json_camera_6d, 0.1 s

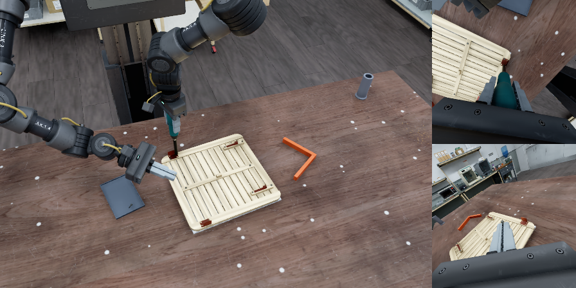R -128 91 1080, 92 40 4, -33 81 -48, 2. L -137 -61 1188, -1 67 75, -58 -61 54, 34. Base. Camera 1007, 1 -67 -74
{"right": {"position": [-0.128, 0.091, 1.080], "rotation": [0.222, -0.433, -0.874, -0.330, 0.810, -0.485], "gripper": 0.002}, "left": {"position": [-0.137, -0.061, 1.188], "rotation": [-0.813, 0.429, -0.394, -0.582, -0.609, 0.538], "gripper": 0.034}, "base": [0.000, 0.000, 0.000]}

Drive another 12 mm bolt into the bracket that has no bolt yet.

{"right": {"position": [-0.111, 0.088, 1.073], "rotation": [0.195, -0.588, -0.785, -0.292, 0.729, -0.619], "gripper": 0.003}, "left": {"position": [-0.138, -0.059, 1.190], "rotation": [-0.813, 0.427, -0.396, -0.582, -0.610, 0.538], "gripper": 0.000}, "base": [0.000, 0.000, 0.000]}
